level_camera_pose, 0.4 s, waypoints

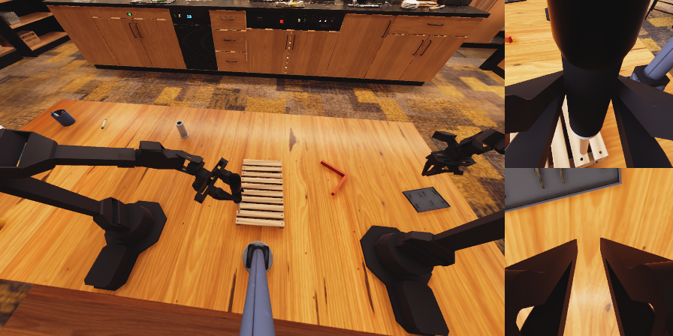R 702 561 381, -9 99 5, -100 -9 -1, 17. L -44 463 237, 85 38 -36, -39 -1 -92, 29. Camera 659, 0 81 59, 100 0 0
R675640345491599505400491499017 L489616309585538464461499408029

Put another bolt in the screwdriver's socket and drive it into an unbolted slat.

R687650338500600500400500493017 L489616309585538464461499408024
